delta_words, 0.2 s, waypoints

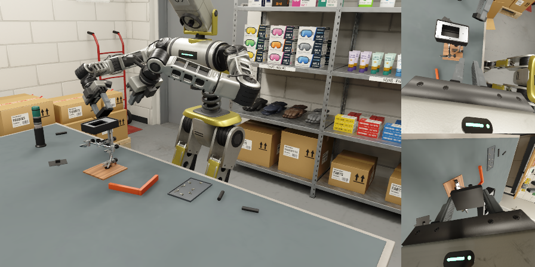R -393 391 1378, 50 69 -52, 64 -70 -31, 63. L -227 293 1190, -47 73 49, 65 -8 75, 18. Base. Camera 595, 1 33 94, 100 -2 0

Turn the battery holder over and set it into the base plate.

R right 26 up 34 near 21 tipnear 6 cw 2 tipright 9 close 8 L right 2 up 13 away 15 tipaway 11 cw 2 tipleft 13 B500500500
